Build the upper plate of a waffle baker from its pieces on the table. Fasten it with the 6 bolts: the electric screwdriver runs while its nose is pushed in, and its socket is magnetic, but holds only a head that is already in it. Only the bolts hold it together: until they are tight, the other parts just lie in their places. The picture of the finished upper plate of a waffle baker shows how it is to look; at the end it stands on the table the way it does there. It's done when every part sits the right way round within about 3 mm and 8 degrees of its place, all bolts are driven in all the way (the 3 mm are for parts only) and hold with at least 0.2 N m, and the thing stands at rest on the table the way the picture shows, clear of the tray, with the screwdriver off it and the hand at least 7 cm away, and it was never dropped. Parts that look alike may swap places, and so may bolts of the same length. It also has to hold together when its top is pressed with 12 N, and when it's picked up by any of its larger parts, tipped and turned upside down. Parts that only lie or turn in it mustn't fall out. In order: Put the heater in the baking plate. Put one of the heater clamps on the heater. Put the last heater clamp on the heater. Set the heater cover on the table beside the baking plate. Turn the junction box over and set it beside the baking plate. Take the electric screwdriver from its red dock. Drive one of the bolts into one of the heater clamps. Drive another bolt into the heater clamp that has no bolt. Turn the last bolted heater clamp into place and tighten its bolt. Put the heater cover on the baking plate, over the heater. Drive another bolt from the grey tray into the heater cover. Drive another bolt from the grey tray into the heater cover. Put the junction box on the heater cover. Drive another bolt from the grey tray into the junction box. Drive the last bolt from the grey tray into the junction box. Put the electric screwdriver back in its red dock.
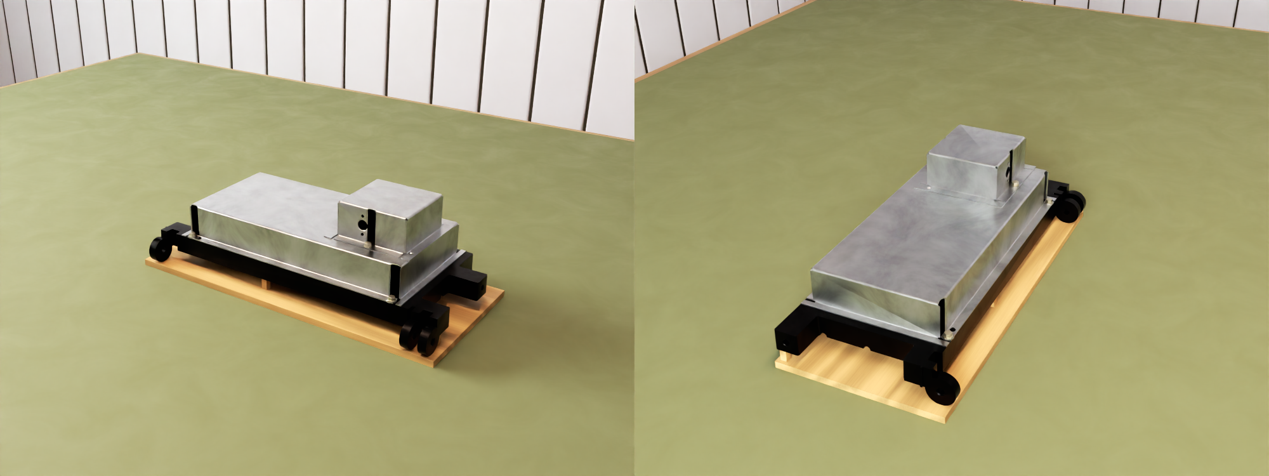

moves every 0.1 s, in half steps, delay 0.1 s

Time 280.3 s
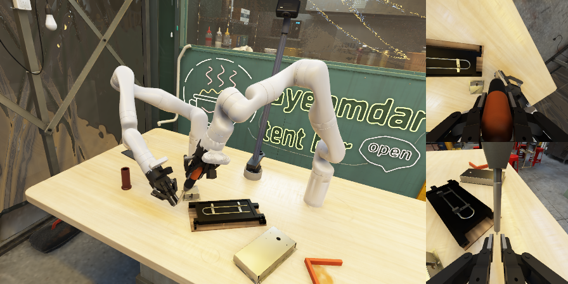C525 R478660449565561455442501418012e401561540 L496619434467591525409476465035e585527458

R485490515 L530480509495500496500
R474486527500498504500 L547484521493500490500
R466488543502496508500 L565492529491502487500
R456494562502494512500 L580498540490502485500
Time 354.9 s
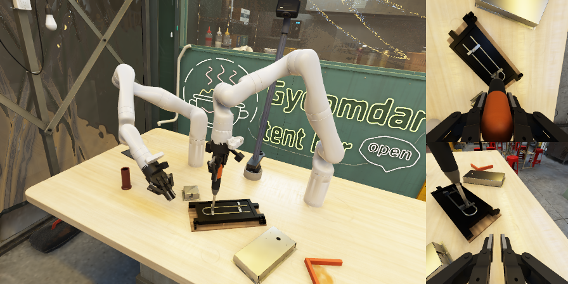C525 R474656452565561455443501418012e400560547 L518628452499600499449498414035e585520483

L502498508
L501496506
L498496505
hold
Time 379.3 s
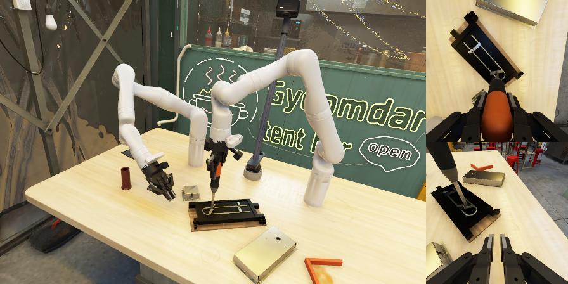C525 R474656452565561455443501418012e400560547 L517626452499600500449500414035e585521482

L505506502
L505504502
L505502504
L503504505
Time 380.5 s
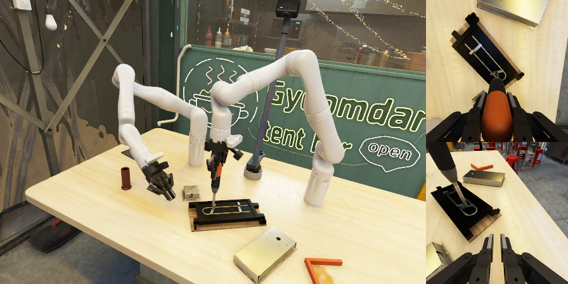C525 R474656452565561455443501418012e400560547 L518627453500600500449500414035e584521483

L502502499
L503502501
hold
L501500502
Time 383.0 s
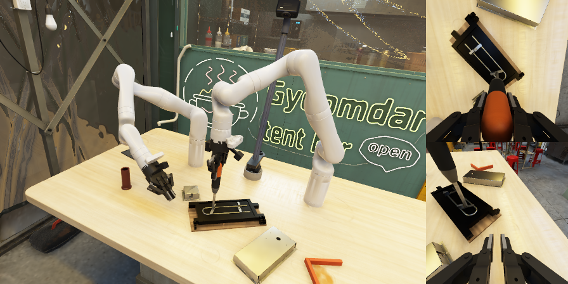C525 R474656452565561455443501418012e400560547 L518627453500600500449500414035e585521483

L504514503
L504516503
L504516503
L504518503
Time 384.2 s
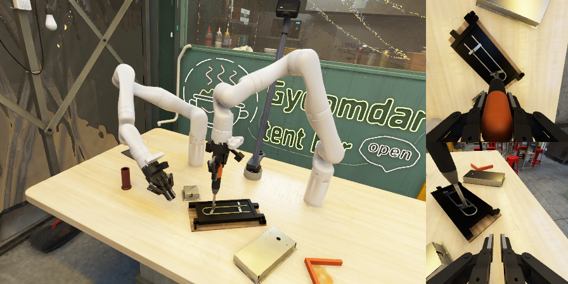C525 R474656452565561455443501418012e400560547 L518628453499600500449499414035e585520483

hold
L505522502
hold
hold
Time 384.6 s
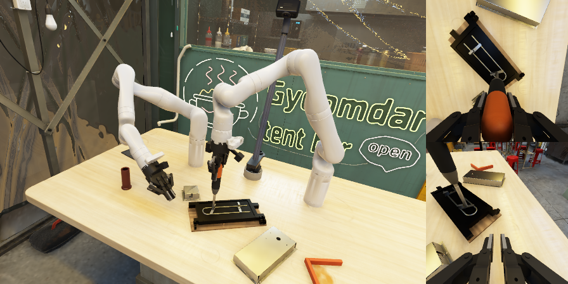C525 R474656452565561455443501418012e400560547 L518628453499600500449499414035e585520483

L504522503
hold
hold
hold
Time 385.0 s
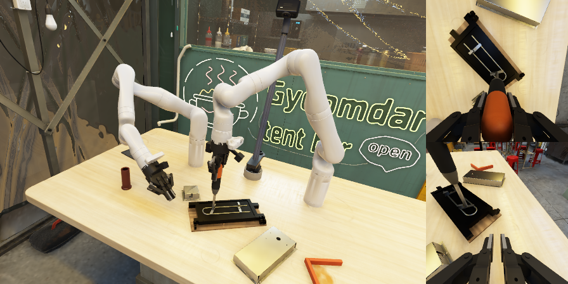C525 R474656452565561455443501418012e400560547 L518628453499600500449499414035e585520483

hold
hold
hold
hold
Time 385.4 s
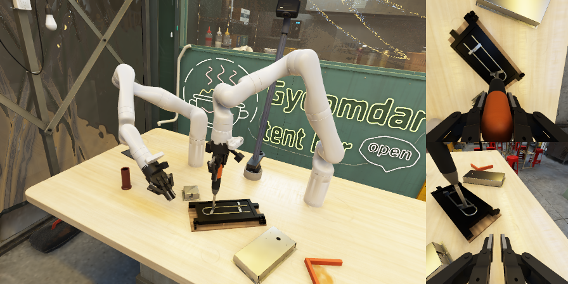C525 R474656452565561455443501418012e400560547 L518629453499600500449499414035e585521483

hold
hold
L504522503
hold
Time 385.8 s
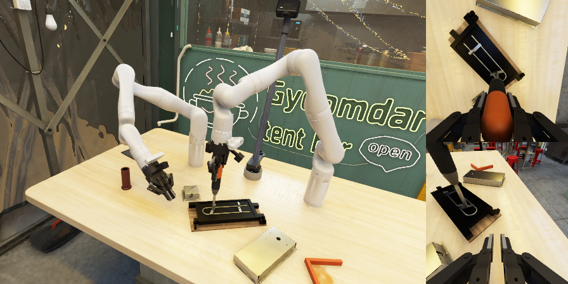C525 R474656452565561455443501418012e400560547 L518629453499600500449499414035e585521483

hold
hold
hold
hold
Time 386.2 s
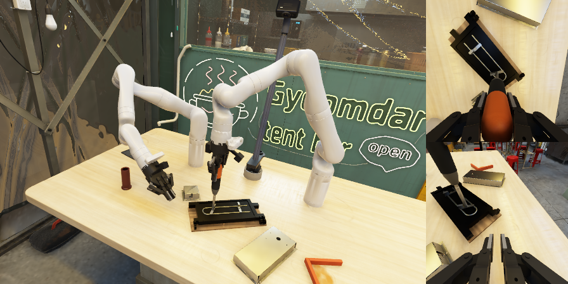C525 R474656452565561455443501418012e400560547 L518629453499600500450500413035e585521483

hold
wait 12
L504520503
hold
hold
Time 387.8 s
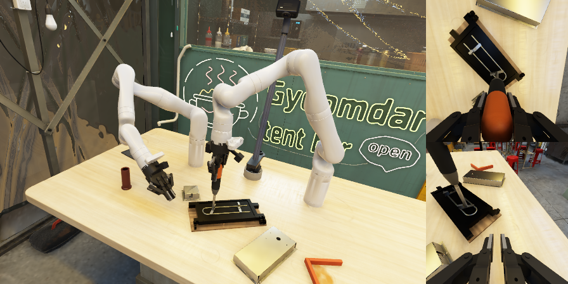C525 R474656452565561455443501418012e400560547 L518629453499600500449499414035e585521483

hold
hold
hold
hold
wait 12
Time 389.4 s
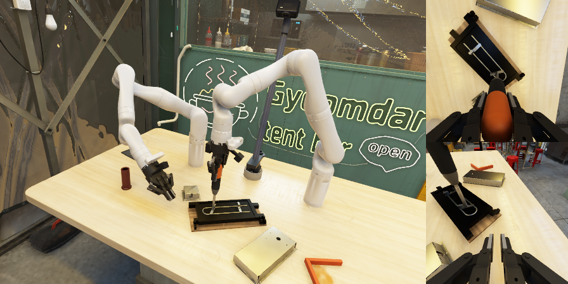C525 R474656452565561455443501418012e400560547 L518629453499600500449499414035e585521483

hold
hold
hold
hold
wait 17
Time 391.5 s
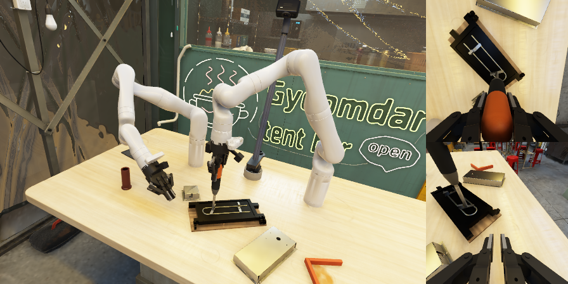C525 R474656452565561455443501418012e400560547 L518629453499600500449499414035e585521483

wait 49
R504498500503502501500 L504516503
R509496500507504501500 L503510501
R517492502514508502500 L503498501
R520490503520512503500 L502486499
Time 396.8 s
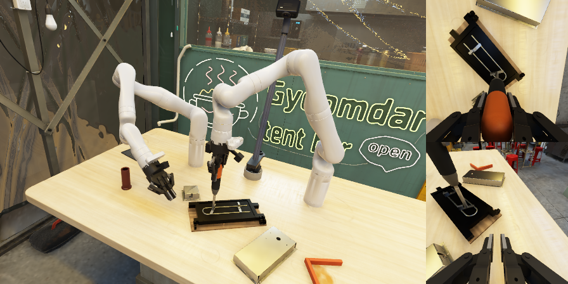C525 R475656452565562455441503419012e402558546 L518629453499600500449499414035e585521483

R529486503522514504500 L504474500
R531486504525516505504 L510464497
R533486503525518505500 L519462490
R531486504526520507500 L530472484
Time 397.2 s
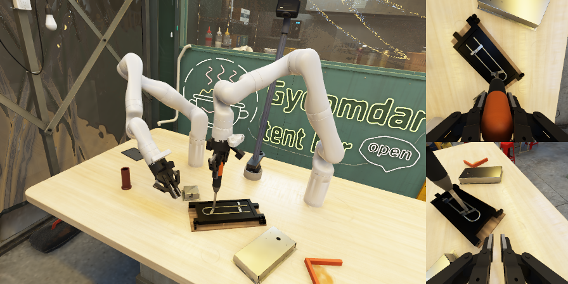C525 R479654453560569459435512425012e413544539 L519626453500600500449500414035e586520483

R532486506526520507500 L539480480
R534486505524520508500 L540482477
R532490506524520508500 L542486476
R533492503524520508504 L543486478
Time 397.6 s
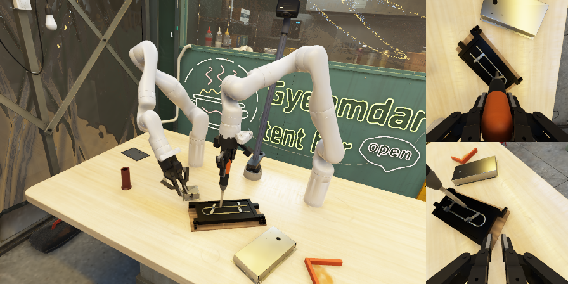C525 R487651454550579466423523441016e431529532 L527621449500600501449500414035e593516482

R531496504523522509500 L543486478
R533498503521522509500 L543488478
R533498503521522509500 L543488478
R533498503521522509500e602472476 L543488478
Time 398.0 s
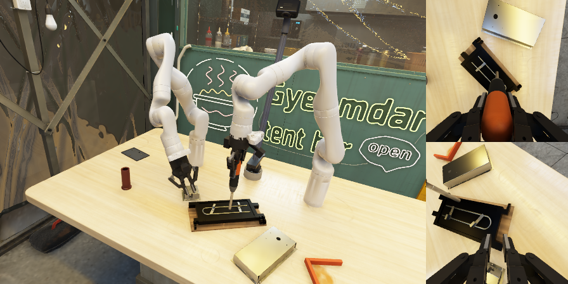C525 R494650454541587472413527458020e451520526 L536618444500600501449500414035e599513481

R531500504521524509500 L543488478
R531502504519524510506e603482482 L542490476
R532504506520524512500 L543488478
R533504503518524513500e598492485 L541486479
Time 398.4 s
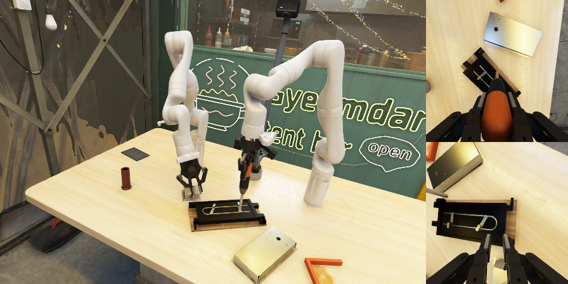C525 R500650455531593480406527478020e471515521 L545616439500600501449500414035e606511481

R531508504516526514500e595498484 L544486477
R532510506516524514500e594502485 L544488477
R532514506516524514500e590508482 L545488479
R533516503516526514500e589514480 L543488479
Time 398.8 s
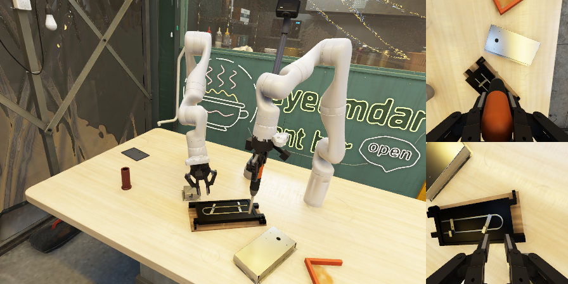C525 R506651455521597486402521496026e491514518 L553614435500600501449500414035e612509481

R533518503515526515500e590518482 L543486479
R531518504513524516500 L543486479
R531514507512522514500 L543486478
R527512504511520512500 L544486477
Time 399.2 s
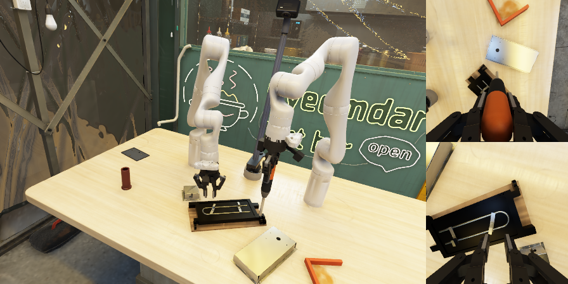C525 R514655456509599495402509518026e508517514 L563612430500600501449500414035e617507481

R521508500507514510500 L545488479501500497500
R514508502505510506500 L545486479
L545488479
R501502502 L545488479
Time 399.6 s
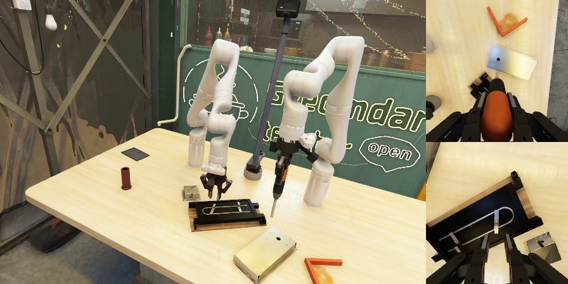C525 R518657456502600500405502530026e517520513 L572609426501600501449501414035e622506481

L543486479
L543484478
L542486476
L542488476
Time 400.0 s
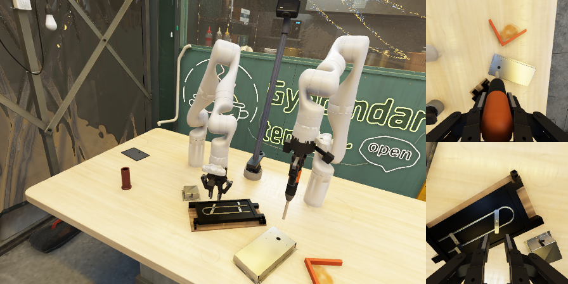C525 R519657457501600500405501530026e517521512 L581607422501600501449501414035e626506482

L543488478
L543488479
L543488479
L543486478
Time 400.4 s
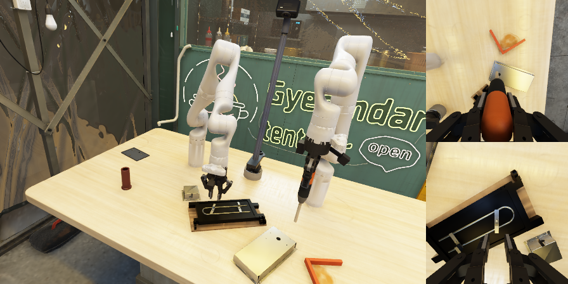C525 R518657457501600500405501530026e517521512 L591605417501600501449501414035e629505482

L542486476
L542486476
L535490481
L527492488
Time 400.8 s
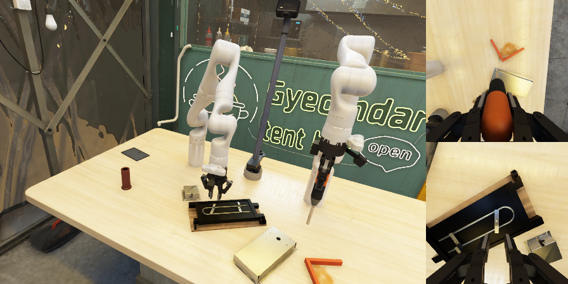C525 R518657457501600500405501530026e517521512 L600602412501600501449501414035e630505481

L512496493
hold
hold
hold
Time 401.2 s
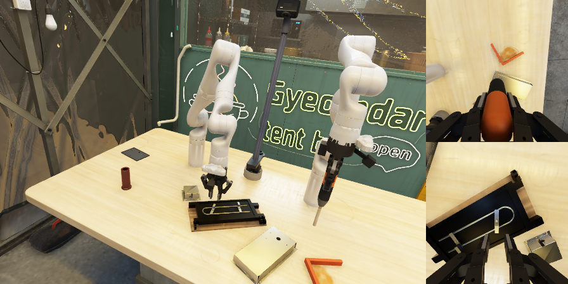C525 R518657457501600500405501530026e517521512 L603602410501600501449501414035e631505481

hold
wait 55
R500502500
R500506500
R500512500
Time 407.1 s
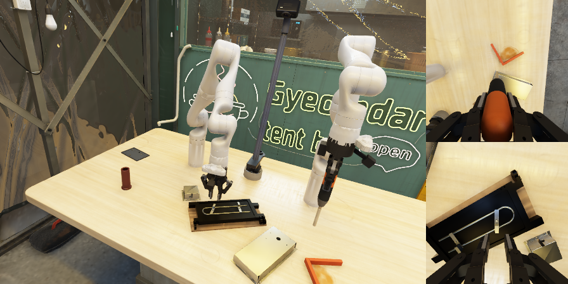C525 R519657457501600500405501530026e517521512 L603602410501600501449501414035e631505481

R500520500
R500526500
R498532501
R500532500
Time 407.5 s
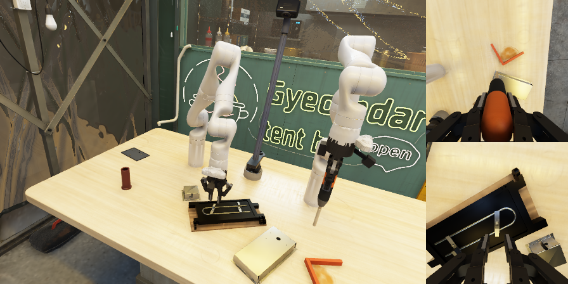C525 R519661457501600500405501530026e518522510 L603602410501600501449501414035e631505481

R500526500500498500500
R502520499
R499512498
R500508500
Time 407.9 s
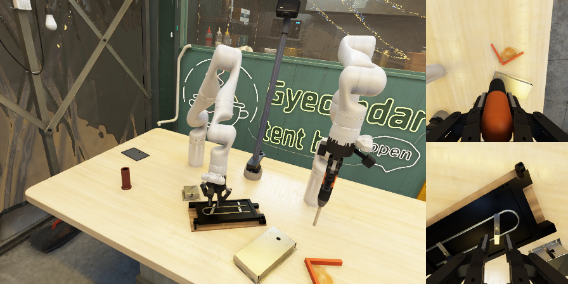C525 R519667456501600501404501529026e519525506 L603602410501600501449501414035e631505481

hold
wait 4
R500498500500500500474
hold
hold
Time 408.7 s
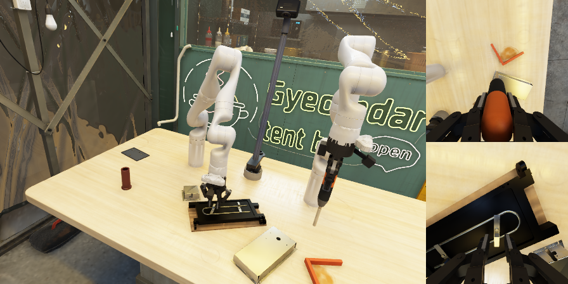C525 R519668457501600501404501529026e519525505 L603602410501600501449501414035e631505481

hold
hold
hold
hold
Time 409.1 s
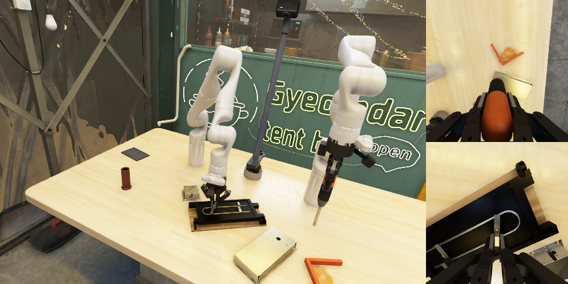C525 R519667457501600501404501529007e519525505 L603602410501600501449501414035e631505481

R500502500500500500500
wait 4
R500502500500498500500
R500500500500494500500
R500502500500492500500
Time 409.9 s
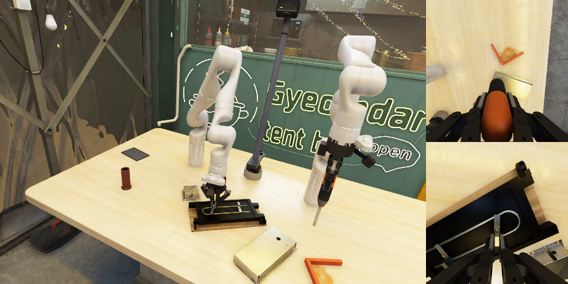C525 R519667457501600501404501529007e519525505 L603602410501600501449501414035e631505481

R500502500500490500500
R499502498500490500500
R497502499500488500500
R497502499500488500500
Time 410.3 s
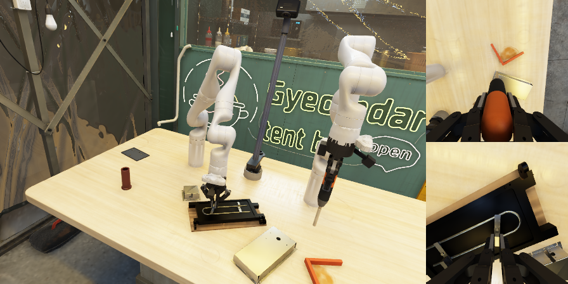C525 R519667457501600501403501526007e518525505 L603602410501600501449501414035e631505481

R499502498500490500500
R497502499500490500500
R497502499500488500500
R497502499500488500500
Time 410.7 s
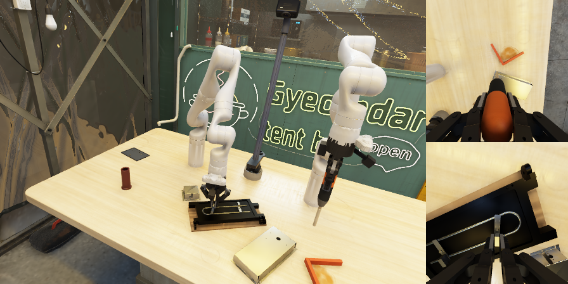C525 R518667457501600501402501520007e517525505 L603602410501600501449501414035e631505481

R497502499500490500500
R497502499500490500500
R497502499500490500500
hold
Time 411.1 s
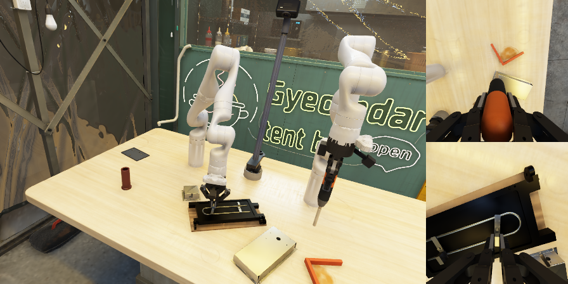C525 R518667457501600501401501515007e517525505 L603602410501600501449501414035e631505481

hold
hold
hold
hold
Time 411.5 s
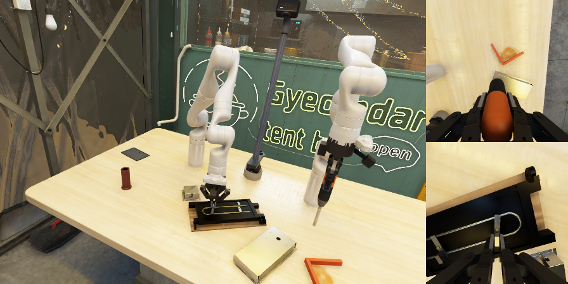C525 R518667457501600501401501514007e516525505 L603602410501600501449501414035e631505481

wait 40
R497500499498494501500
R497500499498490501500
R497500499500488500500
R497500499501488502500
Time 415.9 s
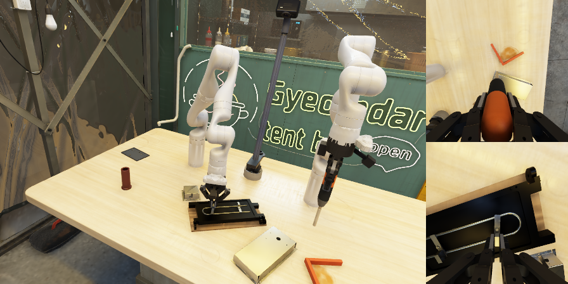C525 R518667457501600501401501513007e516525505 L603602410501600501449501414035e631505481

R497502499500488500500
R497502499500488500500
R497502499500488500500
R497502499500488500500
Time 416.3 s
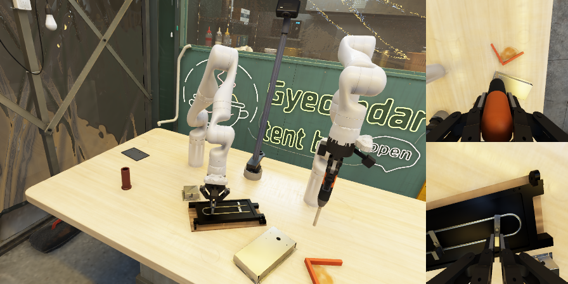C525 R518667457501600501400501505007e515525505 L603602410501600501449501414035e631505481

R497502499500490500500
R497502499500490500500
R497502499500490500500
R497502499500490500500
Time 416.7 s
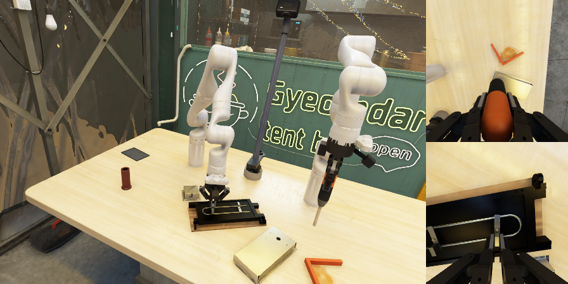C525 R517667457501600501400501497007e514525504 L603602410501600501449501414035e631505481

R498502501500490500500
R500502500498490501500
R500502500500490500500
R499502498500490500500
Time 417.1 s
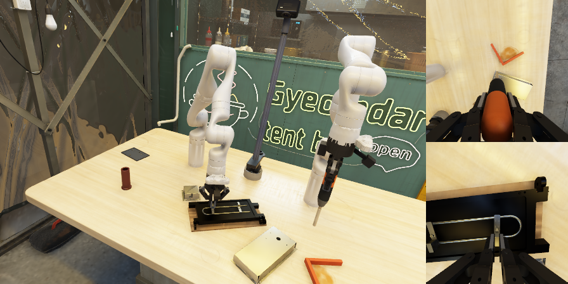C525 R517667457501600501400501491007e513524504 L603602410501600501449501414035e631505481

R500502500500490500500
R500502500500490500500
R500502500500490500500
R500502500500490500500
